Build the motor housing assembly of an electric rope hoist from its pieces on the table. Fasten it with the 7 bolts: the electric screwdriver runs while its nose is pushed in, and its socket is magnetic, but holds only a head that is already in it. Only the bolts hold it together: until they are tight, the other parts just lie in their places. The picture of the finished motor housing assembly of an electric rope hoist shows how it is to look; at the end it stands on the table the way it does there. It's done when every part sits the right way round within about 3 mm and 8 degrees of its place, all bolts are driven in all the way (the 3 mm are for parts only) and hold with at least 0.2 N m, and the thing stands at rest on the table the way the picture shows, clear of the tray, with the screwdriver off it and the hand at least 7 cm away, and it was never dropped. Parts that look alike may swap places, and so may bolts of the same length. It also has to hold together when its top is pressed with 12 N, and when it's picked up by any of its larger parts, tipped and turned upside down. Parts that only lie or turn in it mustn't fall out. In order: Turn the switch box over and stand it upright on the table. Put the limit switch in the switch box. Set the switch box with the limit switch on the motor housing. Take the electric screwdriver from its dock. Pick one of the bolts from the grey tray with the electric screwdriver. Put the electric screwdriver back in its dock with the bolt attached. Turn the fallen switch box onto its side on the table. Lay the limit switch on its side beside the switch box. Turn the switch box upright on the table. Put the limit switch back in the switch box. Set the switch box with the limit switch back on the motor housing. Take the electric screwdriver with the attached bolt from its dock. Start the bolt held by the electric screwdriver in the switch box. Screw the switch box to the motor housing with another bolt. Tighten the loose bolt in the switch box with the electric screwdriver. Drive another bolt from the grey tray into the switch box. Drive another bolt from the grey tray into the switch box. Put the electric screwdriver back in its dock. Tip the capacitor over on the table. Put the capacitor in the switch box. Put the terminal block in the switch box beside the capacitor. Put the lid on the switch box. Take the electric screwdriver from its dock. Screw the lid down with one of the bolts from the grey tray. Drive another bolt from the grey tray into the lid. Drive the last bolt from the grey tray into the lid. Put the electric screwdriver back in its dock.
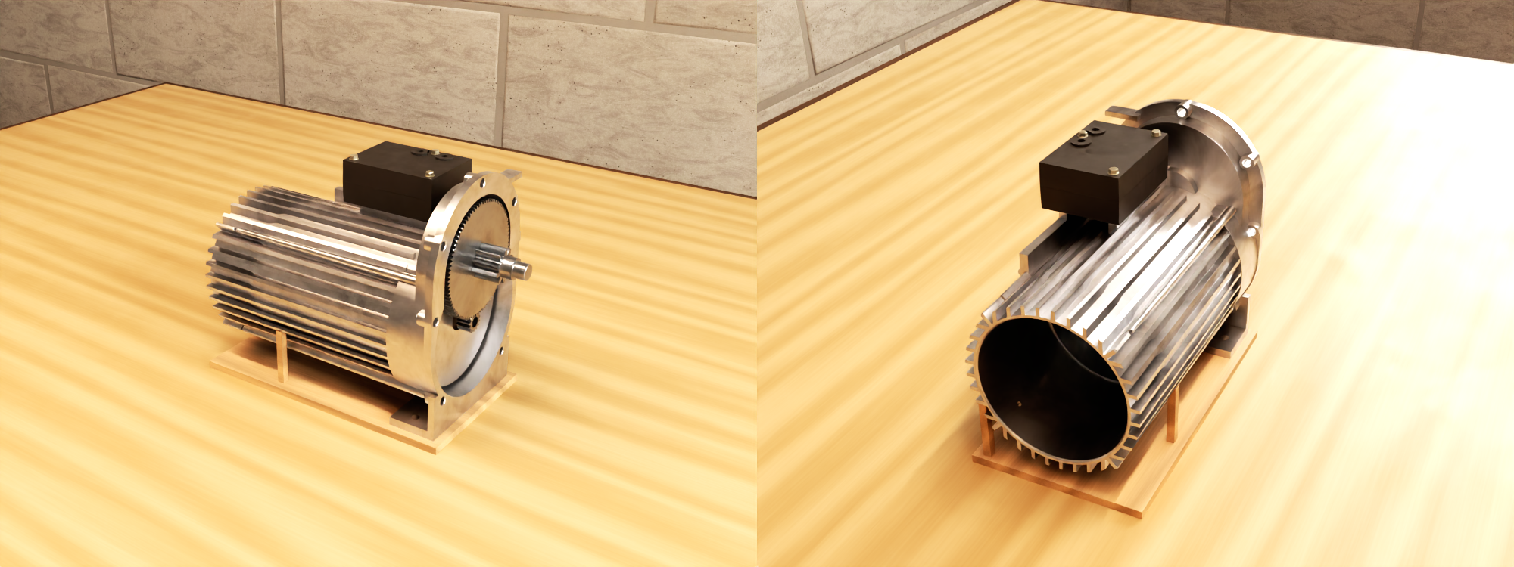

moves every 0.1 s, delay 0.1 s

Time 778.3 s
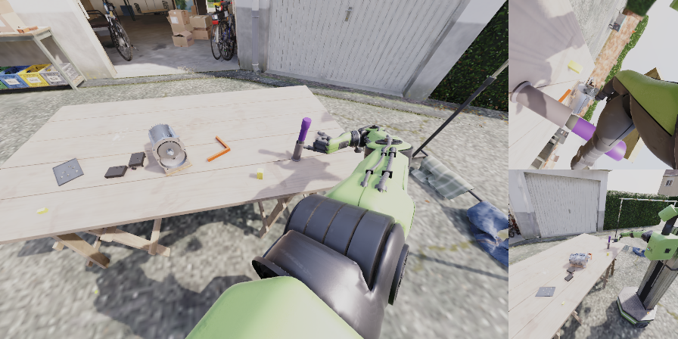C550 R563622392426520565435507424070t515488623i516601625m506543578r490540571e581578323 E452550

hold
hold
hold
hold
hold
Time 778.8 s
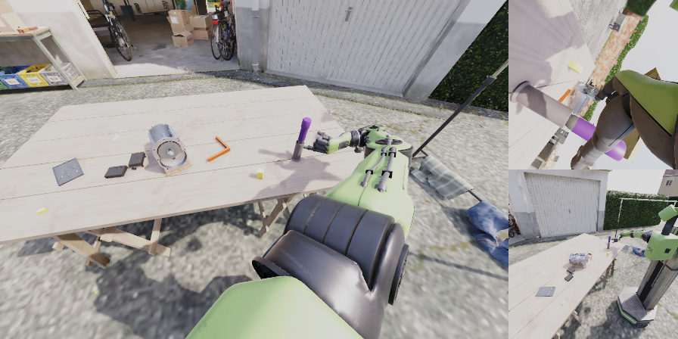C550 R563622392426520565435507424070t515488623i516601625m506544574r490540567e581578323 E452550

hold
hold
hold
hold
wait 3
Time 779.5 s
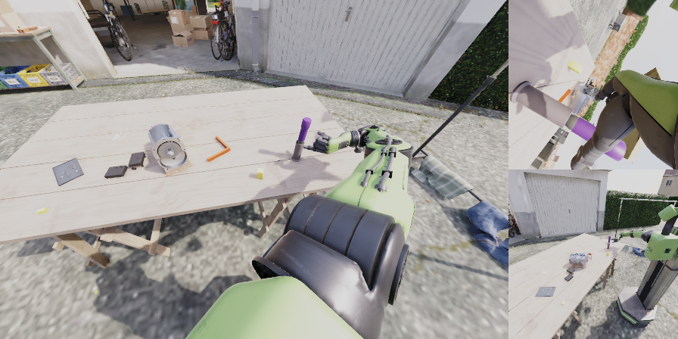C550 R563622392426520565435507424070t515488623i516601625m506544574r490540567e581578323 E452550

hold
hold
hold
hold
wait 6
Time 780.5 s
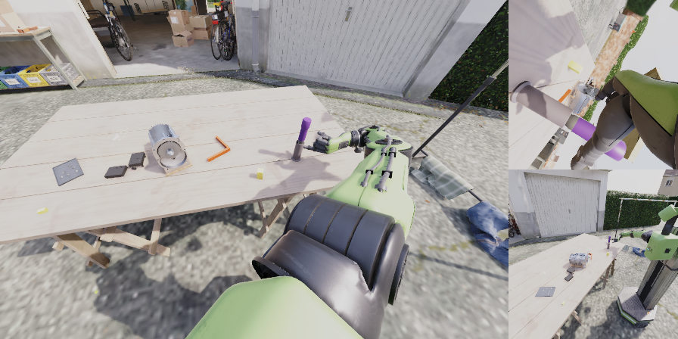C550 R563622392426520565435507424070t515488623i516601625m506544574r490540567e581578323 E452550

R499496500
R499489500e500490500
R500481499e500482500
R500476499e500476500
R499474499e500474500
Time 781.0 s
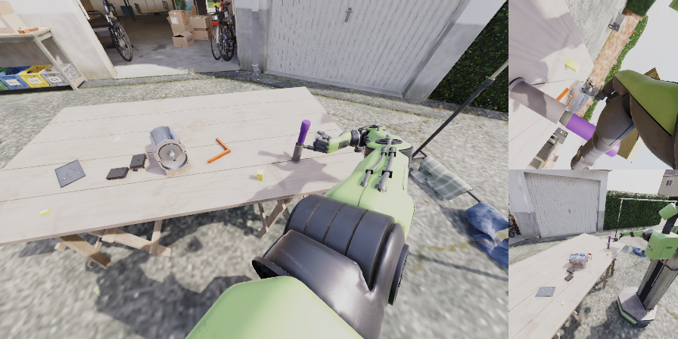C550 R563621392426520565435507424070t515488623i516601625m506544574r490540567e581578323 E452550

R499476499e500474499
R499480499e500478499
R499487499
hold
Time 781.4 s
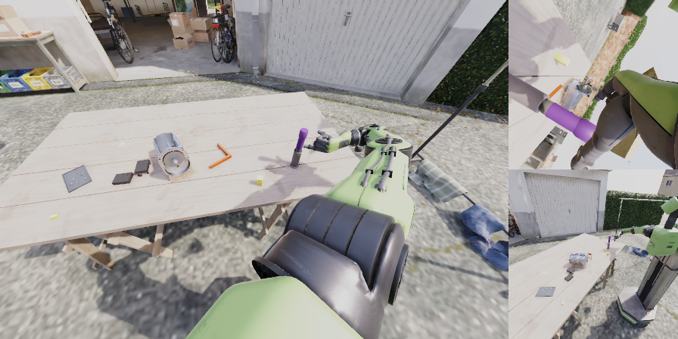C550 R563621392426520564436507424070t515488623i516601625m506544574r490540567e581578323 E452550

hold
hold
hold
R500499500
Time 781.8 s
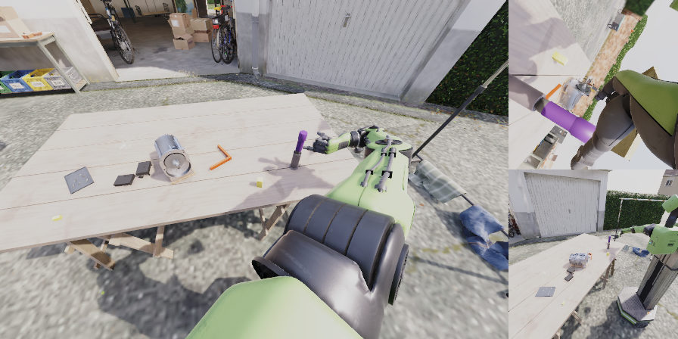C550 R562622392426520565435507424070t515488623i516601625m506544574r490540567e581578322 E452550

hold
Rt500503501i499500500
R496497505500500499500t500510501i499492500
R490493513499501498500i500491500
R482487522498502497500t500507501i500497500
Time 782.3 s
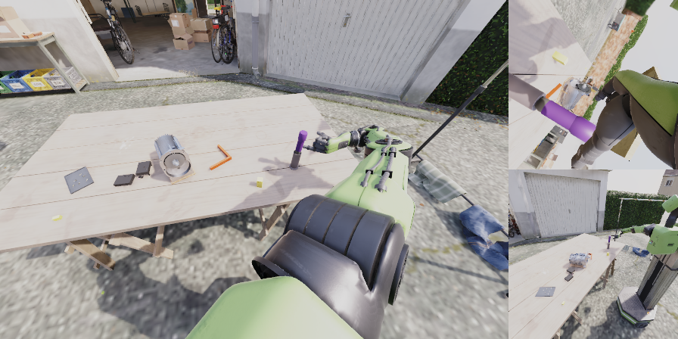C550 R562621393427520565435508424064t515492624i515598626m506544574r490540567e581577323 E452550

R476481528498503496500t500506500i500498500
R473477530498503496500t500508501i500493501m500500499r500500499
R472476529499504496500t500517501i501483501m500500497r500500497
R472474528499504496500t501525499i502475498m500500497
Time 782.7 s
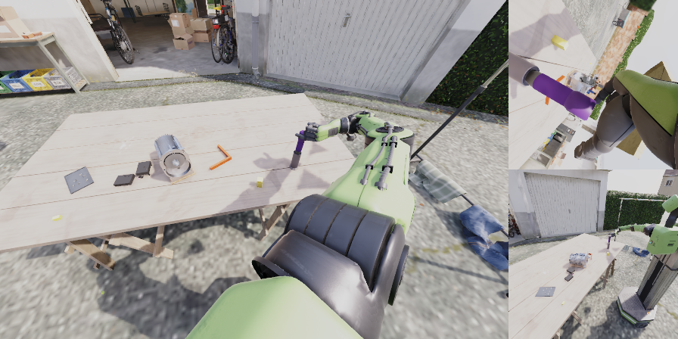C550 R553614404430526567433509427050t515502625i515591626m506544574r490540566e579570327 E452550

R471473526499504496500t500495499i500507499m500500502r500500501
R470471524499504497500i499516499
R469470523499505497500m500500502
R469469521499505497500
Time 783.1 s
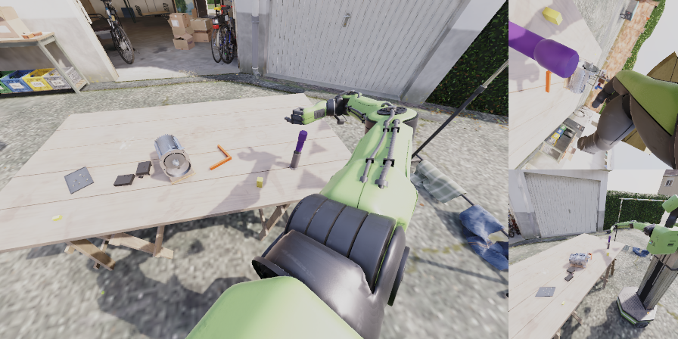C550 R540602416436531570429512431043t515507625i516587626m506544574r490540566e577560331 E452550

R468469518500505498500
R468469516500505498500
R468469514500506498500
R467469511500506499500
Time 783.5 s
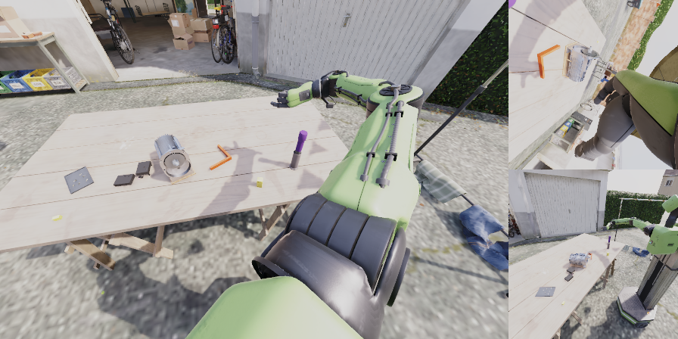C550 R526589424444534575424514436051t515502624i515592625m506544574r490540566e573550334 E452550

R466468509500506499500
R467468507501506499500
R467467504501506500500
R466467501501507501500
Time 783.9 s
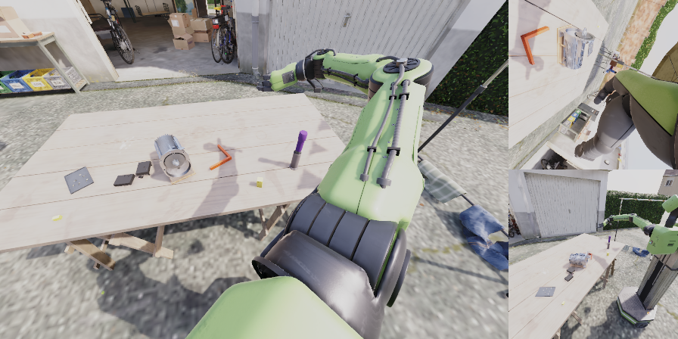C550 R512575429452535580419516444051t515502624i515592625m506544574r490540566e570539335 E452550

R466467499501507501500
R466473496499508502500
R467482492497508503500
R473499489494508505500
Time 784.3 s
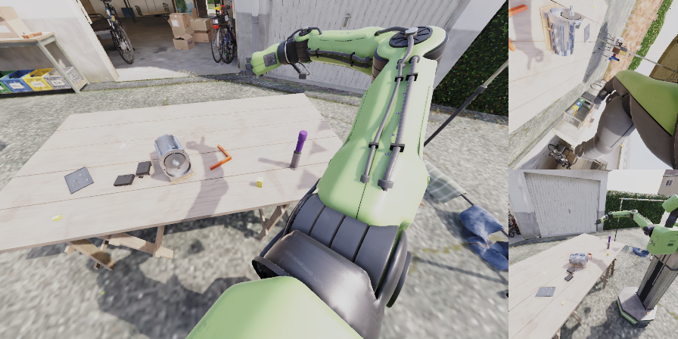C550 R497562429461535585412515454051t515502624i515592625m506544574r490540566e566528335 E452550

R481517488490509507500
R488531488488509508500
R493536488487508508500
R496538487486508508500
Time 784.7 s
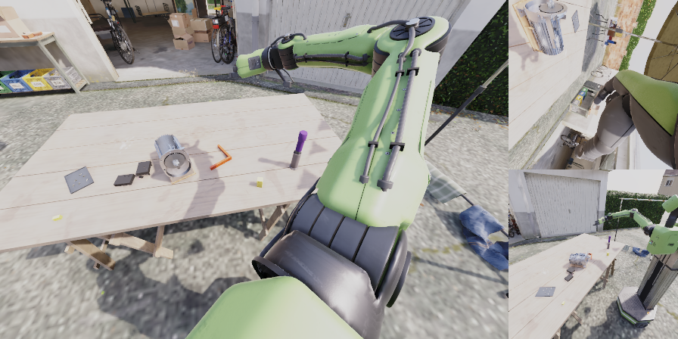C550 R488568423470544585406501466051t515502624i515592625m506544574r490540566e565527335 E452550

R497538485486508508500
R497537484486507507500
R497536483486507507500
R497535482487508507500
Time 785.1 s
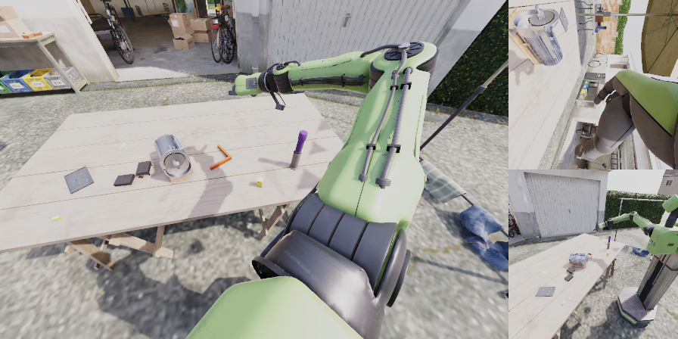C550 R486585417473558577404484479051t515502624i515592625m506544574r490540566e568535336 E452550

R497534481487508507500
R497532480486508507500
R497530479486509508500
R497528478487509508500
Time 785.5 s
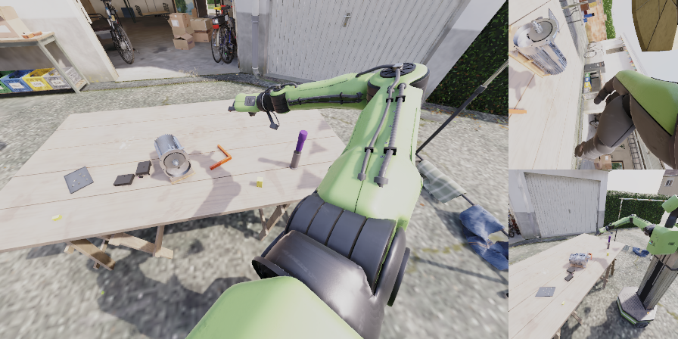C550 R485600408476570567405471496051t515502624i515592625m506544574r490540566e571543335 E452550

R498528476487508507500
R498528475487508507500
R498527474487509507500
R498525474487509507500
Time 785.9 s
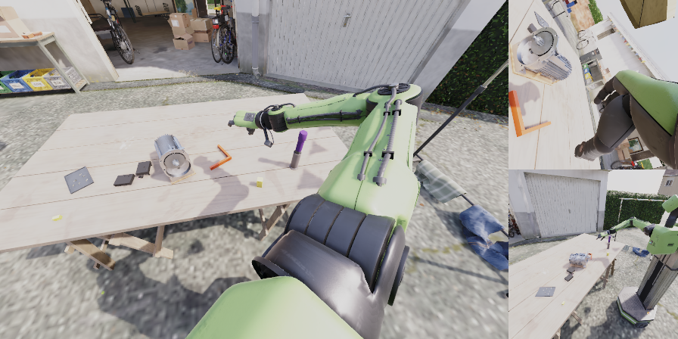C550 R484613397475580555409461516051t515502624i515592625m506544574r490540566e574552334 E452550

R498523474487509507500
R498521474487510507500
R498518474487510507500
R499517474487509507500
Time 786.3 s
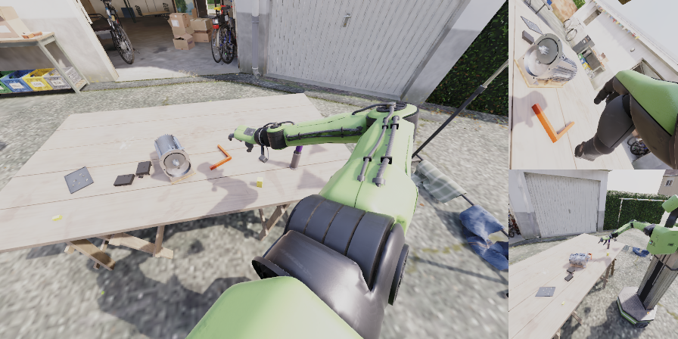C550 R482623385473587542418456537051t515502624i515592625m506544574r490540566e577560331 E452550

R500516473487509507500
R500513476489509506500
R500510481491507504500
R500506488494504503500
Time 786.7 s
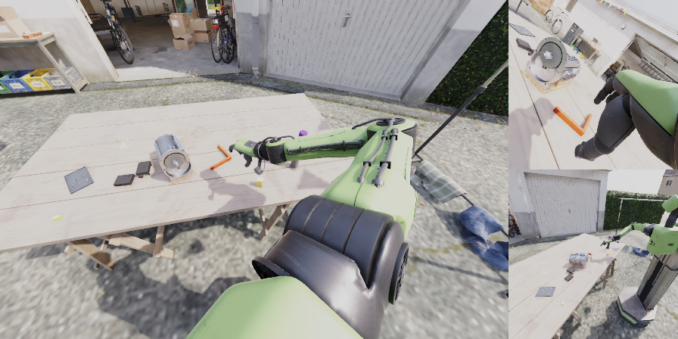C550 R482630373469590530429457556051t515502624i515592625m506544574r490540566e580568328 E452550

R499503495
hold
hold
hold
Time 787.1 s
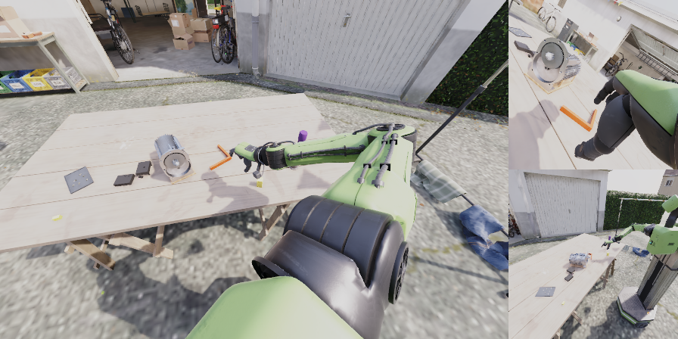C550 R482632370467591526432458561051t515502624i515592625m506544574r490540566e580570326 E452550

hold
B500500504
R498498498500499500500 B500500512
R494496495501497501500 B500500523
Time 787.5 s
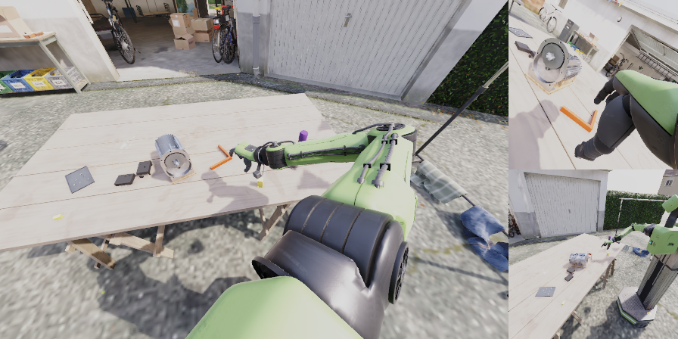C550 R482632370467591526432458561051t515502624i515592625m506544574r490540566e581570326 E452550

R491495493501496501500 B500500533
R491494493500495501500 B500500542
R492494492500495501500 B500500551
R492494492501495501500 B500500558
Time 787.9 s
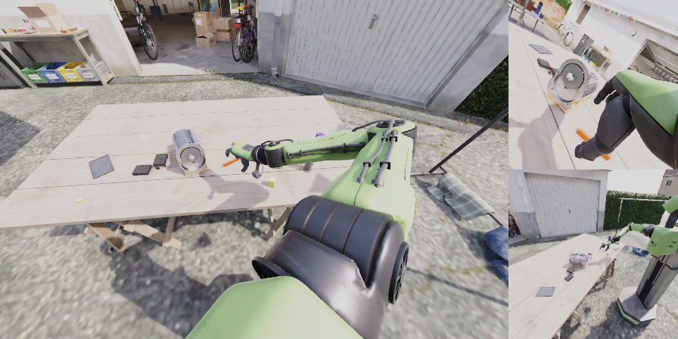C550 R478629367464590524429457556051t515502624i515592625m506544574r490540566e582568326 E452550

R493494492501496502500 B500500564
R494495494500497501500 B500500569
R495496494500497501500 B500500574
R496497495500497501500 B500500577
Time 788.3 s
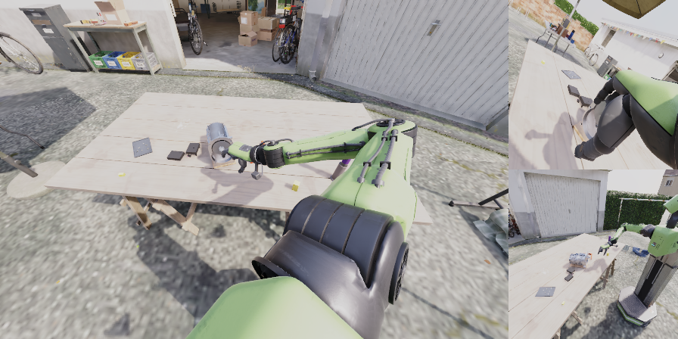C550 R475627364461589523427455551051t515502624i515592625m506544574r490540566e582567326 E452550

R497497496 B500500579
R498498497500499500500 B500500580
R499498498500499500500 B500500579
R500500500 B500500575
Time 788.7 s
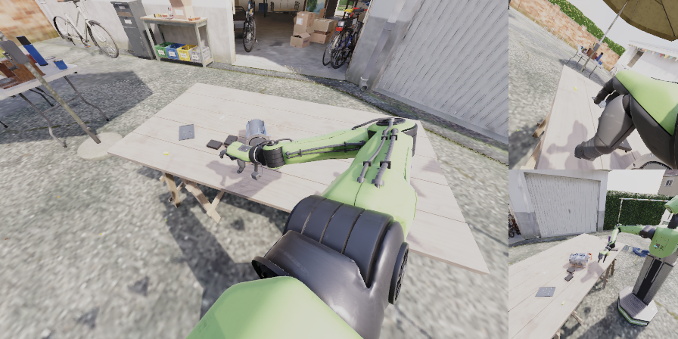C550 R474626362460589522426455549051t515502624i515592625m506544574r490540566e583567326 E452550

R501501501500501500500 B500500572
R502502502 B500500567
R503502503500502500500 B500500561
R504503505500503499500 B500500553
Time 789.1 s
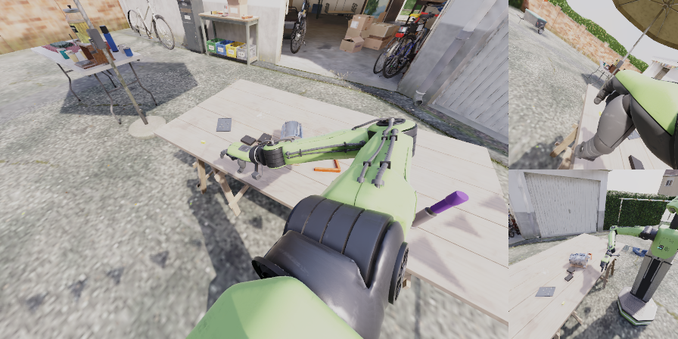C550 R475627363460589522426455550051t515502624i515592625m506544574r490540566e582567326 E452550

R505504506500503499500 B500500545
R506505506500504499500 B500500537
R507505507500504499500 B500500527
R507505507499504499500 B500500517
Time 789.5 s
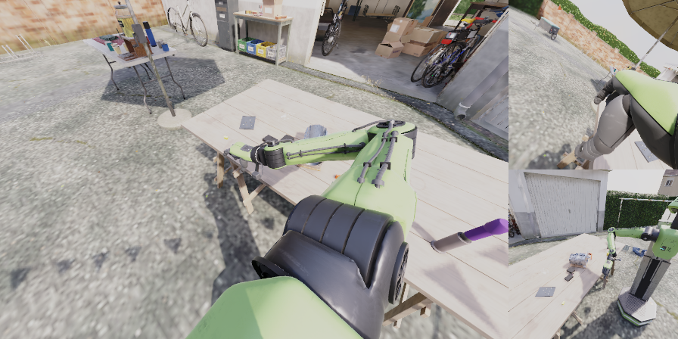C550 R477629366463590524428456554051t515502624i515592625m506544574r490540566e581568326 E452550

R508506508499505499500
R509506508500505498500 B505500499
R509505507500505498500 B514500492
R506505507500505498500 B524500486
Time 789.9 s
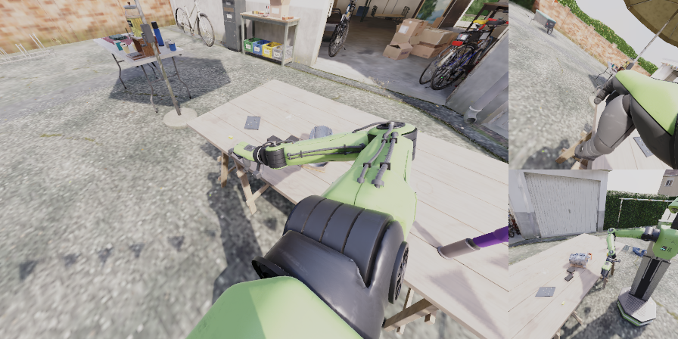C550 R481631370467591526432458559051t515502624i515592625m506544574r490540566e580569327 E452550

R504506507499504499500 B534499481
R504505505499503499500 B544499476
R504503503499502499500 B552499474
R503503503500502499500 B557499471
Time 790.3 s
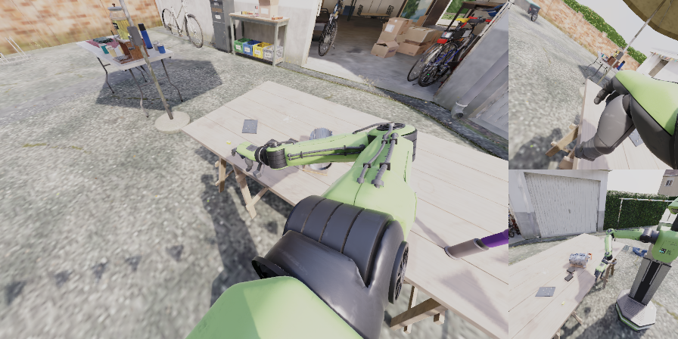C550 R484633372470591527434459564051t515502624i515592625m506544574r490540566e581569326 E452550

R502503503500502499500 B561498467
R503502502500502499500 B565498464
R503501502 B566498465
B565498466
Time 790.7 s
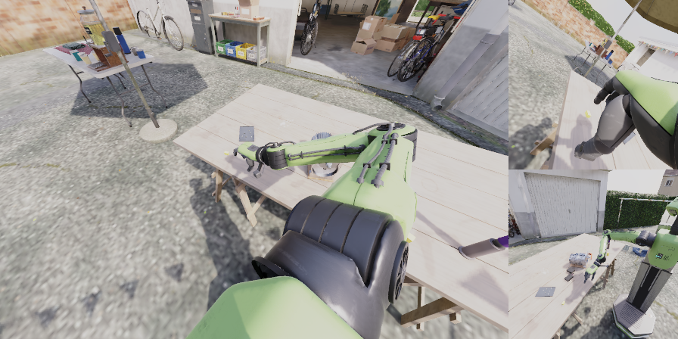C550 R485634373472592528436460566051t515502624i515592625m506544574r490540566e582569325 E452550

B563498467
R500499499 B559498470
R499499498 B553498473
R498498498500499501500 B545499477
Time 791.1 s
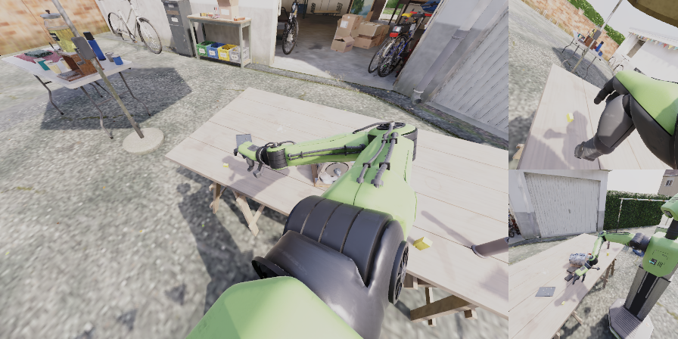C550 R485634372472592528436461566051t515502624i515592625m506544574r490540566e582569325 E452550

R497497497500498501500 B537499482
R497496496501497501500 B528499486
R497497496 B517499491
R497496496500497501500 B506500497
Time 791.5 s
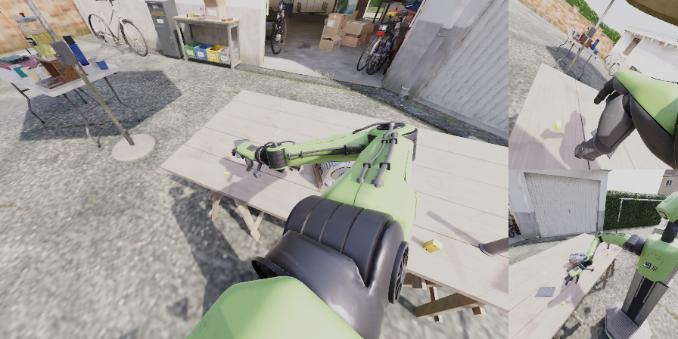C550 R484633371470591527434460563051t515502624i515592625m506544574r490540566e581569326 E452550

R496495495500497501500
R497496495501498501500
hold
hold
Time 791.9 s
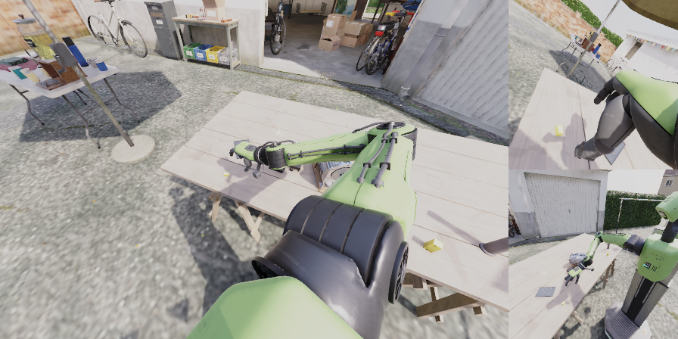C550 R482632370468591527433458561051t515502624i515592625m506544574r490540566e580569327 E452550

R499500500
hold
hold
hold
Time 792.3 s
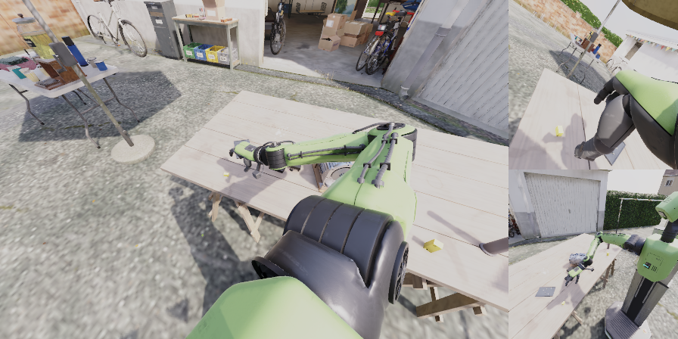C550 R482632370468591527433458561051t515502624i515592625m506544574r490540566e580569327 E452550

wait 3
R501500501500501500500
R503500506499505501500
R506500511498510503500
R509500515497514504500
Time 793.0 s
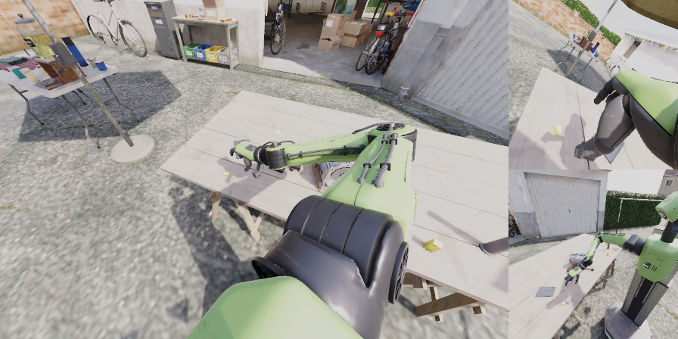C550 R482632371468591527435458563051t515502624i515592625m506544574r490540566e580570326 E452550

R512501517497516504500
R513501517497516505500
R513501517497516505500
R513501517497516505500
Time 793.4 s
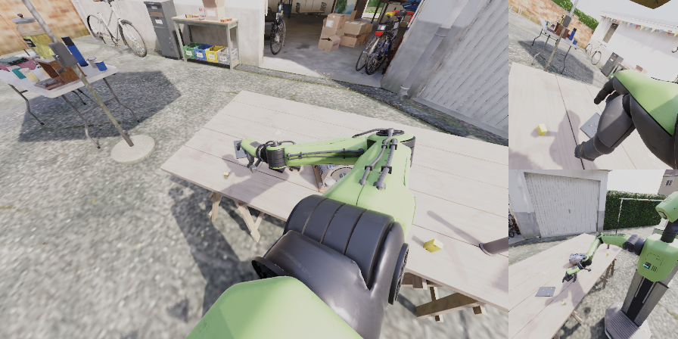C550 R487632379469590530454458578051t515502624i515592625m506544574r490540566e581573325 E452550

R514501516497517506500
R514501515498517506500
R514500515498516506500
R515500513498516506500
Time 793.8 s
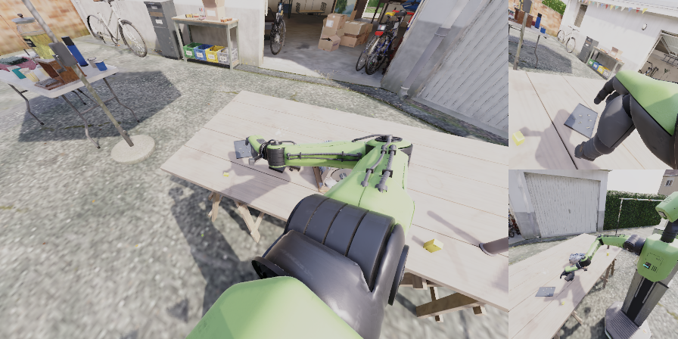C550 R493632386469589534479459589051t515502624i515592625m506544574r490540566e581577323 E452550

R516500512498517506500
R516501511498517506500
R516501510499516506500
R516502509499516506500
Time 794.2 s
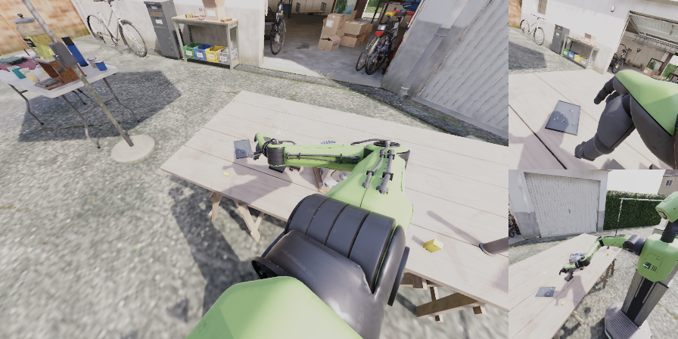C550 R500632392469587539506461592051t515502624i515592625m506544574r490540566e580580323 E452550

R516501509499516506500
R516501508499516507500
R516501507499516507500
R517502506500517506500
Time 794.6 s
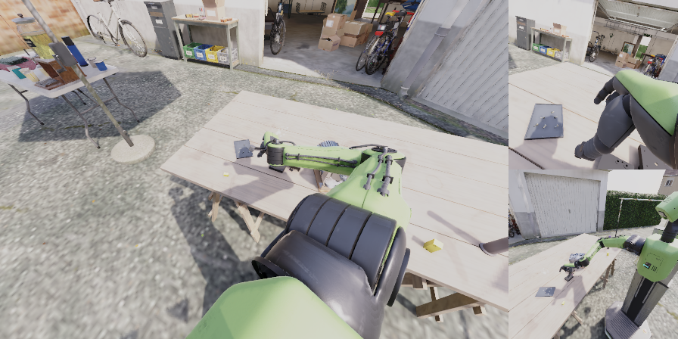C550 R508633397471585544532465588051t515502624i515592625m506544574r490540566e580584321 E452550

R517502505500517506500
R516502505500516506500
R516503504500516506500
R517503502500516506500
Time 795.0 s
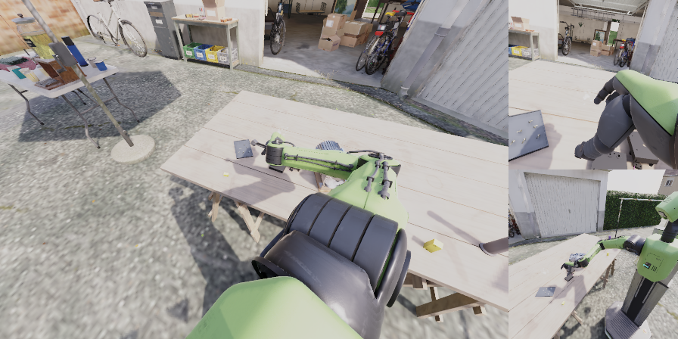C550 R515634400474582551556470577051t515502624i515592625m506544574r490540566e578589320 E452550

R518503500501516506500
R518502500501517506500
R517503499501517506500
R516503498501517506500
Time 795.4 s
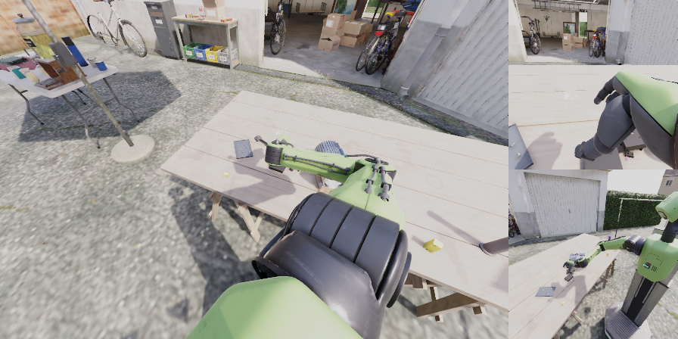C550 R523635401480580557576476560051t515502624i515592625m506544574r490540566e577592319 E452550

R517503498502516505500
R517504497502516505500
R516504495502517505500
R515503494502517505500
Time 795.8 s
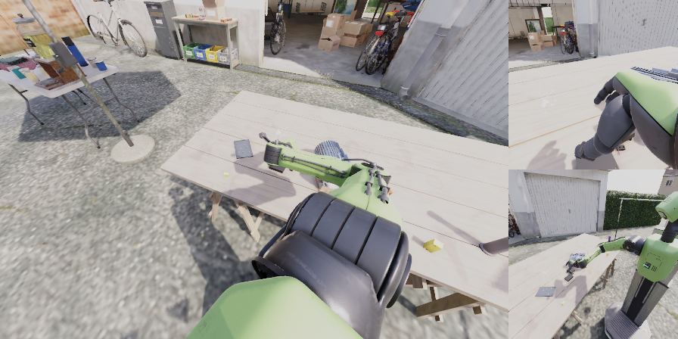C550 R531637400488577563591483538051t515502624i515592625m506544574r490540566e575595318 E452550

R515504493502517505500
R515504492502517504500
R514504491502517504500
R514504489503517504500
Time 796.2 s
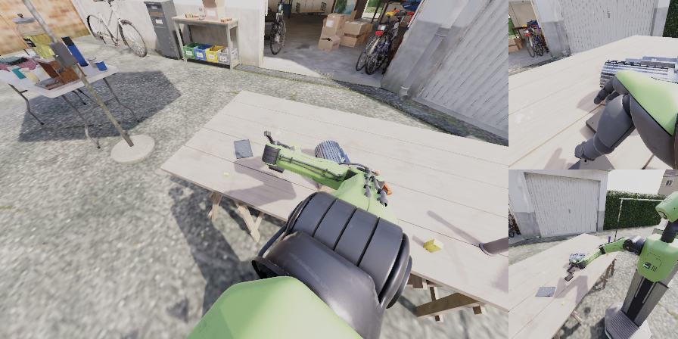C550 R539639398499574567599489513051t515502624i515592625m506544574r490540566e572599317 E452550

R513503488503517503500
R512503488503517503500
R511504488503516502500
R509503490502513501500
